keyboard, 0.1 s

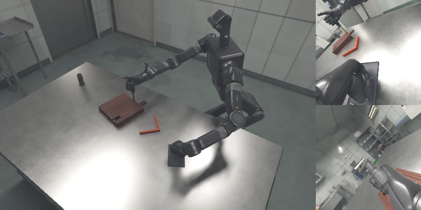R -168 836 1059, -7 3 -100, -100 -5 7, 0, tips 66 95 80, 22 44 71, 5 43 71, -11 40 70, -29 46 72. L 132 1056 717, 0 100 0, 51 0 -86, 0, tips 18 -39 106, 19 -52 107, 6 -44 67, -10 -42 59, -21 -41 54. Base. Camera 1059, 0 68 73, 100 -1 0

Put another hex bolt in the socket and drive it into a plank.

L> r1
